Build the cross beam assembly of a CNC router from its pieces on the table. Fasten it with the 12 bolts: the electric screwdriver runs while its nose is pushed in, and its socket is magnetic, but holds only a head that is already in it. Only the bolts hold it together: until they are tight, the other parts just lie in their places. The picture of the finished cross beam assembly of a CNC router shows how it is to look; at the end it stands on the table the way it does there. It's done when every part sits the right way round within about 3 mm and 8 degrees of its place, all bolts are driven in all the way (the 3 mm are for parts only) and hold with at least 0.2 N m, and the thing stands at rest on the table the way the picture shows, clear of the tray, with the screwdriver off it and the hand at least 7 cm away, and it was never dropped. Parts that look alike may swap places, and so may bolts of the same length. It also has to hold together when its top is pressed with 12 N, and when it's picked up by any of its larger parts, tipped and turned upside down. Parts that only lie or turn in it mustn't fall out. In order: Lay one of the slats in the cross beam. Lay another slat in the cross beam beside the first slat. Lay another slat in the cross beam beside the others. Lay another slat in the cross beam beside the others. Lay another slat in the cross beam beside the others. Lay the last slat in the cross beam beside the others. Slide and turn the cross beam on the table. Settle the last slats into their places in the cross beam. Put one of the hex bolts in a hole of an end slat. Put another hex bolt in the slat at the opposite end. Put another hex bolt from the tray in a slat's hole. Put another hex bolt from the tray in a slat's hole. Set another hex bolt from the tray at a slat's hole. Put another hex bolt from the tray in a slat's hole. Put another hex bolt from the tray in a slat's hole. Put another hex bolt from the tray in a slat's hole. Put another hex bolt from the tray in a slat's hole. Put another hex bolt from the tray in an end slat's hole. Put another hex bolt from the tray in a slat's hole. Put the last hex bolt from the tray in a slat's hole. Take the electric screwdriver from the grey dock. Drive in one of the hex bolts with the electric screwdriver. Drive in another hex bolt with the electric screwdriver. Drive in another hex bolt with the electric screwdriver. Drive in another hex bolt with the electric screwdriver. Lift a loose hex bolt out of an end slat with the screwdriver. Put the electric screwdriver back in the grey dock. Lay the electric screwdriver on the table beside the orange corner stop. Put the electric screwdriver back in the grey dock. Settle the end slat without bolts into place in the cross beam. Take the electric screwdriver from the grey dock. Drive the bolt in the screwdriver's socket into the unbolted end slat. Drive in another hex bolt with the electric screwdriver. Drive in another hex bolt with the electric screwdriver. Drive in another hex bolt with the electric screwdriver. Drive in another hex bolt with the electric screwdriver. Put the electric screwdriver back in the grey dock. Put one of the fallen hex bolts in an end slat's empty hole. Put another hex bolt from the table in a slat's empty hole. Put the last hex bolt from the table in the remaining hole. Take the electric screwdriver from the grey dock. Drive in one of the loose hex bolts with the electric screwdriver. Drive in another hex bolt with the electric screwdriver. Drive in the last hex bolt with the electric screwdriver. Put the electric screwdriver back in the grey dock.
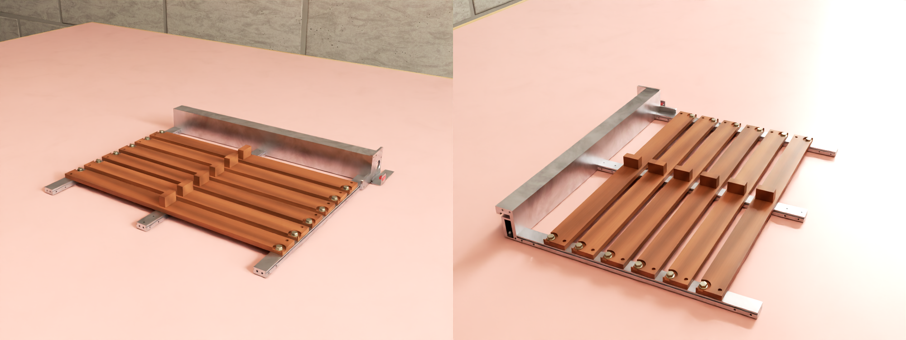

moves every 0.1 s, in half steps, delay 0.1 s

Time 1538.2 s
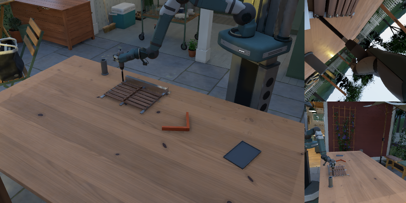C534 R443672640425507565435507424000t535564602i520538567m505536569e538583625

R502500499
hold
R502502499
hold
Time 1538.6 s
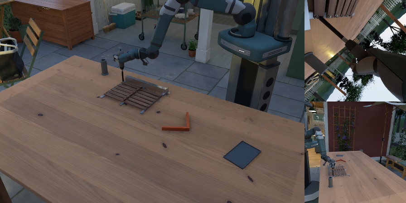C534 R443672640425507565435507424000t535564602i520538567m505536568e538583625

hold
hold
hold
hold
hold
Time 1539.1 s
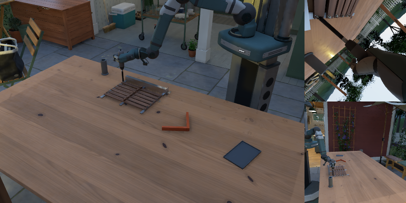C534 R443673640425507565435507424000t535564602i520538567m505536568e538583625

hold
Rm501508490
hold
Ri501507490
hold
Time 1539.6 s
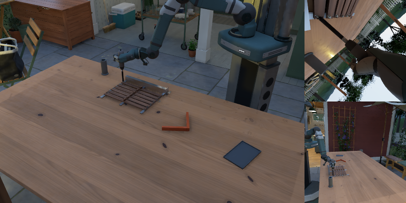C534 R443673640425507565435507424000t535564602i520538567m505536568e538583625

hold
hold
hold
hold
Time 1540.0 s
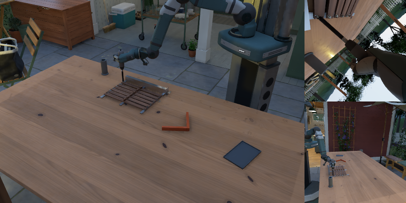C534 R443672639425507565435508424000t535564602i520538567m506536568e538583625

hold
hold
hold
hold
hold
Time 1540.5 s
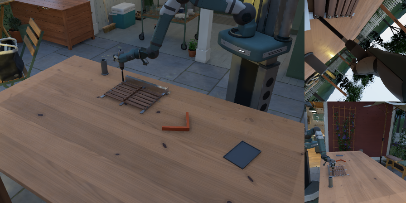C534 R443672639425507565435508424000t535564602i520538567m506536568e538583625

hold
hold
hold
hold
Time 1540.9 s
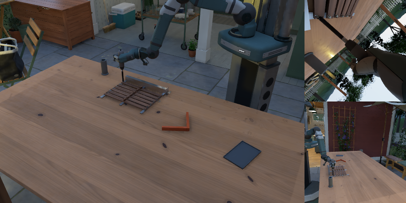C534 R443672639425507565435508424000t535564602i520538567m506536568e538583625

hold
hold
hold
hold
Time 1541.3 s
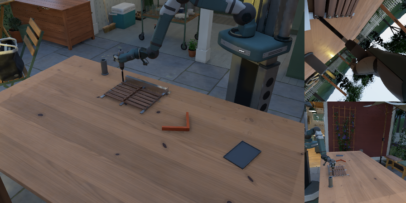C534 R443672639425507565435508424000t535564602i520538567m506536568e538583625

hold
hold
Rm500508490
hold
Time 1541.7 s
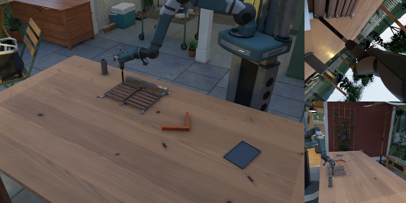C534 R443672639425507565435508424000t535564602i520538567m506536568e538583625

hold
hold
hold
hold
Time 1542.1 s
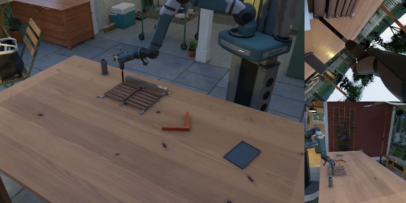C534 R443673639425507565435508424000t535564602i520538567m505536568e538583625

hold
hold
hold
Ri500508491
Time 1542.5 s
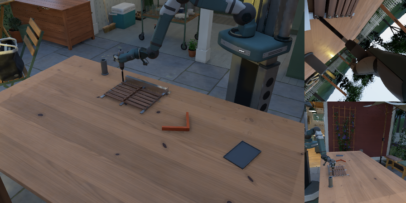C534 R443673639425507565435508424000t535564602i520538567m505536568e538583625

hold
hold
hold
hold
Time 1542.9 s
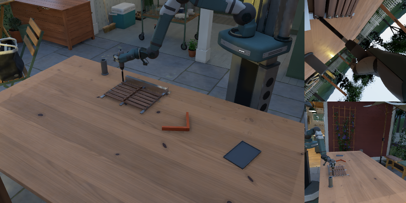C534 R443673640425507565435508424000t535564602i520538568m505536568e538583625

hold
hold
Ri501507490
hold
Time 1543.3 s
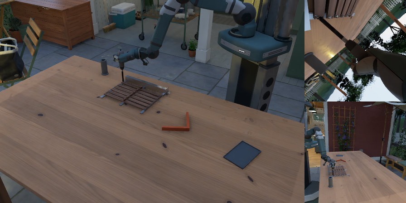C534 R443673640425507565435507424000t535564602i520538568m505536569e538583625

hold
hold
hold
hold
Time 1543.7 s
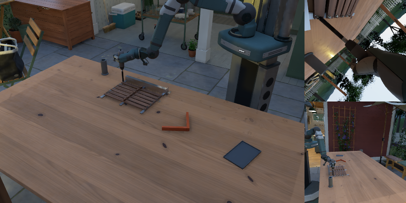C534 R443673639425507565435508424000t535564602i520538567m505536568e538583625

hold
hold
hold
hold
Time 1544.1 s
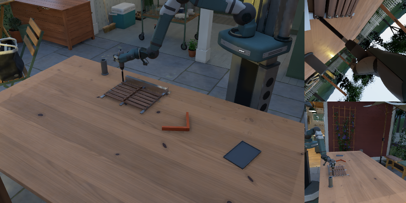C534 R443673639425507565435508424000t535564602i520538567m505536568e538583625

hold
hold
hold
hold
Rm501508490
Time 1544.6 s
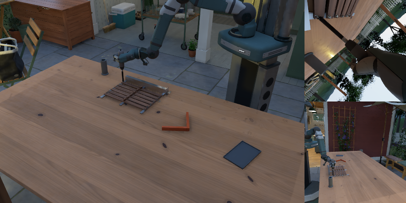C534 R443673639425507565435508424000t535564602i520538567m505536568e538583625

hold
hold
hold
hold
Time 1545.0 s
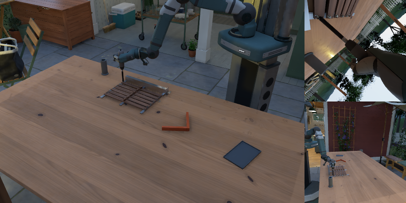C534 R443673639425507565435508424000t535564602i520538567m506536568e538583625

hold
hold
hold
hold
hold
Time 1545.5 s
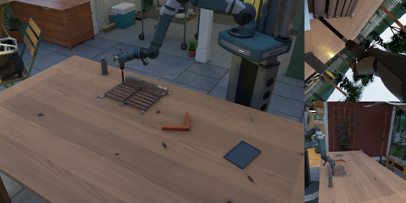C534 R443673639425507565435508424000t535564602i520538567m506536568e538583625

Rm500508490
hold
Ri500507490
hold
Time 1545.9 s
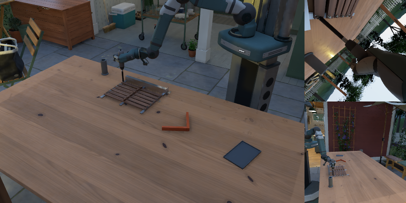C534 R443673639425507565435508424000t535564602i520538567m505536568e538583625

hold
hold
hold
hold
hold
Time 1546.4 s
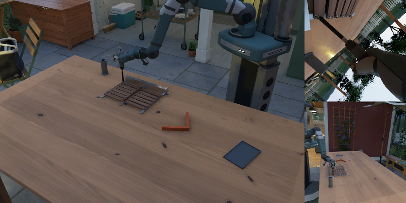C534 R443673639425507565435508424000t535564602i520538567m505536568e538583625

hold
hold
hold
hold
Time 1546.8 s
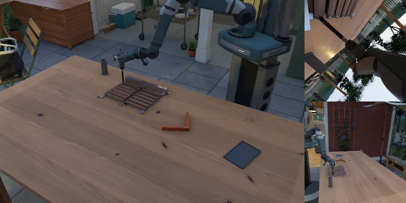C534 R443673639425507565435507424000t535564602i520538567m505536568e538583625

hold
R500498500
R500496500
R498492501i501507490
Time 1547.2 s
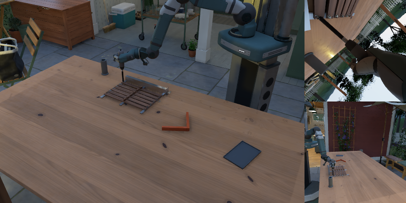C534 R443673639425507565435508424000t535564602i520538567m505536569e538582625

R498486501
R496486502
R491490505
R488494507
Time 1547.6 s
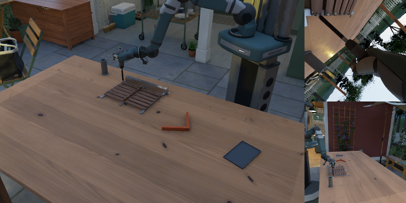C534 R442670640425507565435507424000t535564602i520538567m506536569e539581625

R486494508498502501500
R489496506
hold
R499498498
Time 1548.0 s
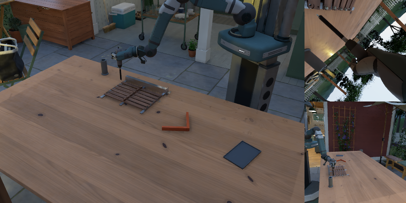C534 R440670641425506566434507425000t535564602i520538567m506536569e539582625

hold
hold
R502498499499500498500
Ri500507491
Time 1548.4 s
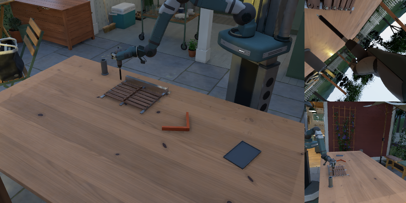C534 R440670641425506566434507425000t535564602i520538567m506536569e539582625

hold
hold
Rm500508489
hold
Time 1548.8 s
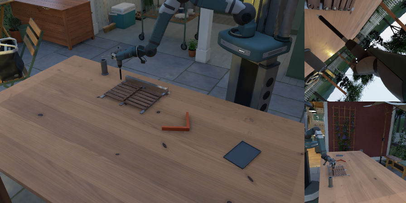C534 R440670641425507566434507425000t535564602i520538567m506536569e539582625

hold
hold
hold
hold
